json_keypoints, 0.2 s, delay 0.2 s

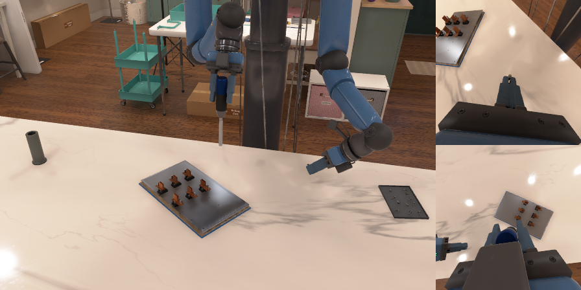R 423 -56 308, 50 0 -87, 0 -100 0, 36. L 354 215 71, -18 -69 -70, -81 51 -29, 3. Camera 1369 166 747, -83 -20 -52, -24 97 0
{"right": {"points": [363.1, -55.6, 411.6, 422.7, -28.1, 307.4, 422.9, -83.7, 307.7]}, "left": {"points": [376.2, 297.4, 155.7, 345.1, 220.8, 67.9, 363.5, 209.2, 74.5]}}

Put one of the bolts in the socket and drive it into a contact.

{"right": {"points": [362.6, -55.5, 412.3, 422.4, -45.6, 308.2, 422.4, -66.0, 308.3]}, "left": {"points": [383.0, 225.0, 128.9, 352.4, 120.2, 77.4, 376.9, 113.4, 83.1]}}
